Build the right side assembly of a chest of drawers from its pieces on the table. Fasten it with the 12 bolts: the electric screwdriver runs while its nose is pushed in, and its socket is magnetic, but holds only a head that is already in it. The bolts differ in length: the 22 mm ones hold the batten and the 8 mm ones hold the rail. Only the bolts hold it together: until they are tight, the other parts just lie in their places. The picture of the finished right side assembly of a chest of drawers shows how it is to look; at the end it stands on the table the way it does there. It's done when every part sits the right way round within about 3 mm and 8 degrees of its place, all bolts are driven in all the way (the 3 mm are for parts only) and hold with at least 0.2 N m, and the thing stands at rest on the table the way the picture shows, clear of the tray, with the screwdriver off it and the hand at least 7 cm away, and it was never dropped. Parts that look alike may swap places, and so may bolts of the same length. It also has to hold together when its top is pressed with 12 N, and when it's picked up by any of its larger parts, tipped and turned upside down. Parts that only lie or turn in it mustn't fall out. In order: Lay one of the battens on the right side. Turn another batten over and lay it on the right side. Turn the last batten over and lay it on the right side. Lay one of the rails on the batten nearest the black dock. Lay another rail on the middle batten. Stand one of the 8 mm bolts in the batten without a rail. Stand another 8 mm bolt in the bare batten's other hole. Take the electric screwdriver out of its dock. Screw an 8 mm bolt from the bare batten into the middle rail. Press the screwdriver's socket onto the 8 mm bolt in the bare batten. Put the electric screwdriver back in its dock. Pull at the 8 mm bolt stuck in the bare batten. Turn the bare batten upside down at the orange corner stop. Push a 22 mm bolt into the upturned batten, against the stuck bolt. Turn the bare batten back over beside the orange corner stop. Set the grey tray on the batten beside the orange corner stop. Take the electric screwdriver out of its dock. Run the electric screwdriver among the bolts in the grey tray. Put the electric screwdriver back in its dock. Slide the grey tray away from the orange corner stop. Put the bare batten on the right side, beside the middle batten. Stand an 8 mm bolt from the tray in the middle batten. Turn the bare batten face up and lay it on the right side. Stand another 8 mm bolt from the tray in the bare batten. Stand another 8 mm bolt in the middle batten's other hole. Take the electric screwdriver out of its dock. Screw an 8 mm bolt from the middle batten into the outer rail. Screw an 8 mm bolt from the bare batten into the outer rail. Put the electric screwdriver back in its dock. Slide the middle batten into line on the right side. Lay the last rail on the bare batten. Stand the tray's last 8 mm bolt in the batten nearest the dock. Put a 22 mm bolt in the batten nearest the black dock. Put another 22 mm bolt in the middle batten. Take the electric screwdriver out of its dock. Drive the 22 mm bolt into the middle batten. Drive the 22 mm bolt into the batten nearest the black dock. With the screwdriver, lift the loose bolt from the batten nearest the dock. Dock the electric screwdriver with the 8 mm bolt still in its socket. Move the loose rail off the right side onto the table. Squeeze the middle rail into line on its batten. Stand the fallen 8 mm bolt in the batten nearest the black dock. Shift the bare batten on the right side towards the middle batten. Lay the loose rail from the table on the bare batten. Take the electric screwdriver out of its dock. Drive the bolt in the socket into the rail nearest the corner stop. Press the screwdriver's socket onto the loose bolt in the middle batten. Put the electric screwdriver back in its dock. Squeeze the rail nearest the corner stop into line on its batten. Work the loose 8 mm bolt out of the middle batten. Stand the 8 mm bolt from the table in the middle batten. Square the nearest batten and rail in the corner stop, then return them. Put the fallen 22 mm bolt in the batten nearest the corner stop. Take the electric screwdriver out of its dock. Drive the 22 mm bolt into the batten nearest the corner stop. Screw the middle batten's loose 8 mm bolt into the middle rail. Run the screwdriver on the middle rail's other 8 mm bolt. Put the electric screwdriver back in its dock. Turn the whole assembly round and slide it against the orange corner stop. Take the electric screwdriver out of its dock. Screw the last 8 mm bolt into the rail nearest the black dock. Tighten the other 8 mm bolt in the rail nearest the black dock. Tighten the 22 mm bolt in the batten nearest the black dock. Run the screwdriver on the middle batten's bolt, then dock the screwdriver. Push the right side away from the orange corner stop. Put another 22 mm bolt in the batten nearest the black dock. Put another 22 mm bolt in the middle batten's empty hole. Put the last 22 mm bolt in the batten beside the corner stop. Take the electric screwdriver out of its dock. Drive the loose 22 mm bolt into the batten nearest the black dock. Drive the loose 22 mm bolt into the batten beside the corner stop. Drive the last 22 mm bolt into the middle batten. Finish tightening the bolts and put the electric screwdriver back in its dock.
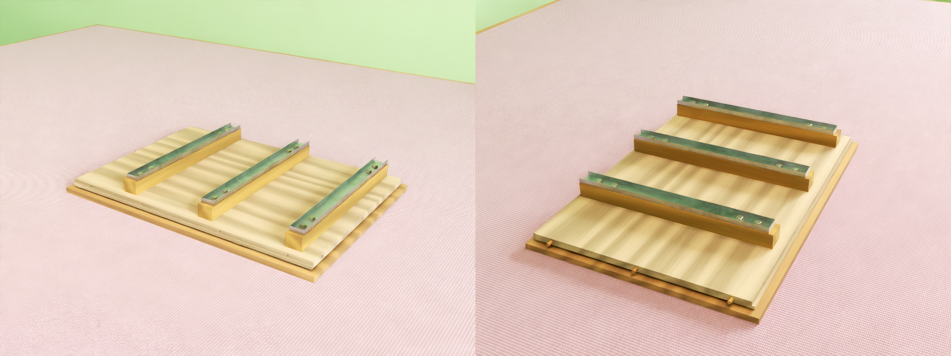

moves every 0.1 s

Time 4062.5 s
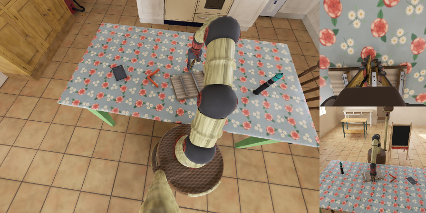C567 R563705430500600501597500523011e552572346

R499501499500501500500
R499503499
R499504499
R499505499
